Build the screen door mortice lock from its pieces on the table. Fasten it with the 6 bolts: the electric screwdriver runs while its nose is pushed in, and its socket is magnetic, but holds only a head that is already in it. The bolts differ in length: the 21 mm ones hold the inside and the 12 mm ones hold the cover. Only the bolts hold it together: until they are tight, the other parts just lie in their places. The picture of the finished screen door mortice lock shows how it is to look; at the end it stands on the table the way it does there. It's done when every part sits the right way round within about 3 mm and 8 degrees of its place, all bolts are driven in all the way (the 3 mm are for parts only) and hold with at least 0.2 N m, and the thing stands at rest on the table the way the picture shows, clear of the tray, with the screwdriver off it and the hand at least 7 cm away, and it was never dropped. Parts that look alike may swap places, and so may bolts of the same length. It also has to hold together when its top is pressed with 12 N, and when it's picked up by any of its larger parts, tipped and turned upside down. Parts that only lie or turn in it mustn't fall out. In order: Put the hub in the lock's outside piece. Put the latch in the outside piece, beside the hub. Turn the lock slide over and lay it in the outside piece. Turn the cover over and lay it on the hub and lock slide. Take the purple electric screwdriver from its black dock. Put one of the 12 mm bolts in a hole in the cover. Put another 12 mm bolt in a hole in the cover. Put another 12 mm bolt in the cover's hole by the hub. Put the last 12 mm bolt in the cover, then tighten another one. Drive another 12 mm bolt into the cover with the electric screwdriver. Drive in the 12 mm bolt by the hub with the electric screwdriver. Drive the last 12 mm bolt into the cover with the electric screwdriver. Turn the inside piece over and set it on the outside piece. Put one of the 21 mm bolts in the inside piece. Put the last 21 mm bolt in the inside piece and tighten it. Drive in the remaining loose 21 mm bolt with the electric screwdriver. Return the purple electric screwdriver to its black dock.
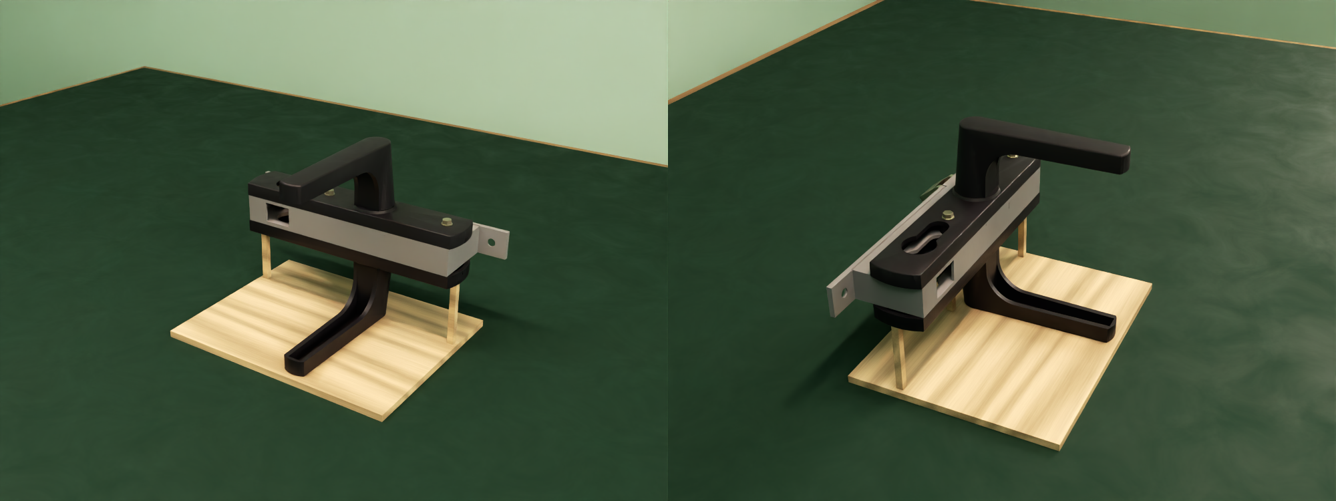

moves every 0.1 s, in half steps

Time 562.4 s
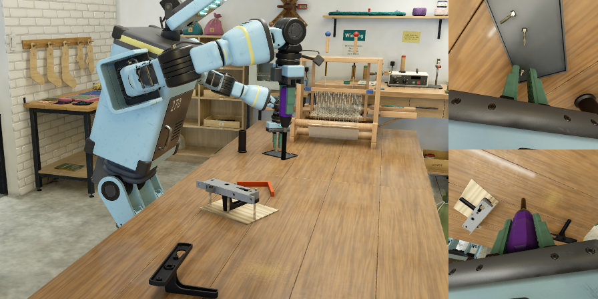C514 R545565602500600500528500404034e473533585 L568657872500600499404499472016e500576847

L500518500
L500514500
L500508500
L500504500
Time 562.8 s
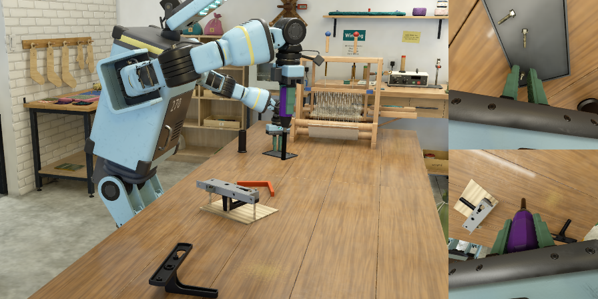C514 R545565602500600500528500404034e473533585 L568660872500600499404499472016e501578846

hold
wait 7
L500502500
L500504500
L500506500
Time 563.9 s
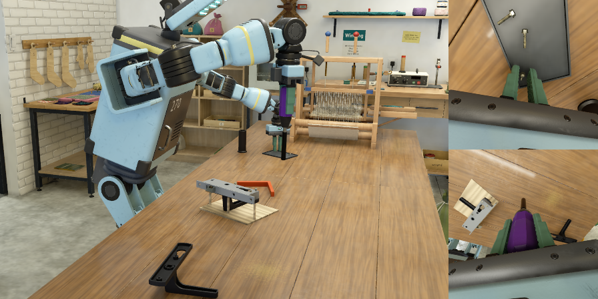C514 R545565602500600500528500404034e473533585 L568661872500600499404499472016e501578845

hold
L500500500
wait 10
L500500500500500500485
hold
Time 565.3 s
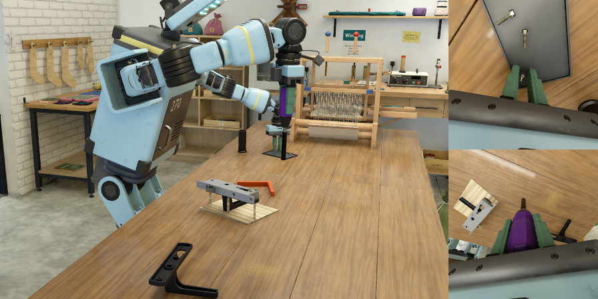C514 R545565602500600500528500404034e473533585 L568661872500600499404500472015e501579845

hold
hold
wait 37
L501498502
L500490500
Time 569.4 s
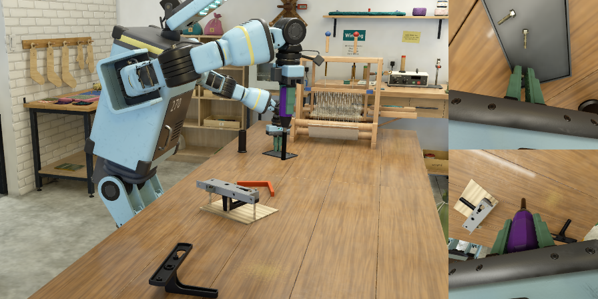C514 R545565602500600500528500404034e473533585 L568661872500600499404499472009e501579845

L497480495
L495470487498500501500
L491464470493504504500
L488460449489506504500
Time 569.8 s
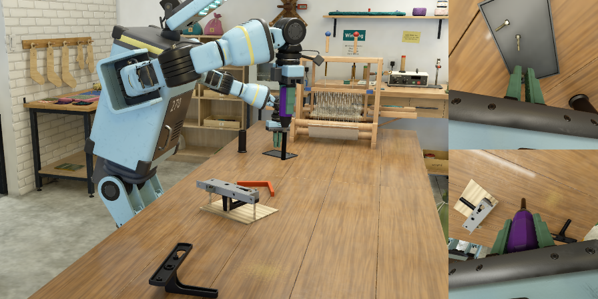C514 R545565602500600500528500404034e473533585 L567654867498600497404497474009e498574848

L483464429485508506500
L479472410482510509500
L476478398479512508500
L475480392477512509500
